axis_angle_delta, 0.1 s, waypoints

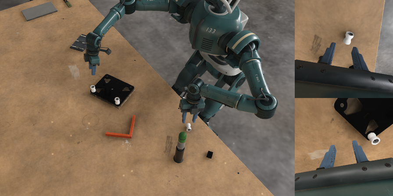R 625 -292 95, 19 -1 -98, 18 98 2, 43. L 377 265 75, 18 15 -97, -89 44 -10, 42. Base. Camera 988 813 1256, -34 -52 -78, -83 55 0

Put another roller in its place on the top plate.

right position: -3.6 -7.2 -1.0; rotation: 0.17 0.58 -0.80 7.3
left position: -0.8 -0.4 -1.8; rotation: 0.86 0.25 -0.44 8.3
base: 0.1 0.0 0.0
